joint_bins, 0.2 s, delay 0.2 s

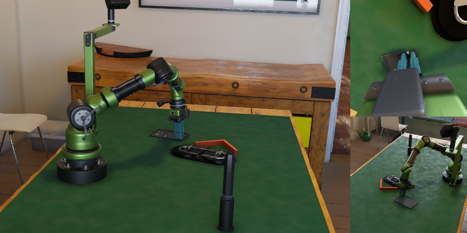R joints -26 62 55 80 -80 79 84, 288 430 780, 9 -2 -100, -27 -96 0, 12. Camera 495 -1532 1449, -11 95 -29, 99 12 3

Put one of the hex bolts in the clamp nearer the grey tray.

138 138 138 116 142 136 104 33
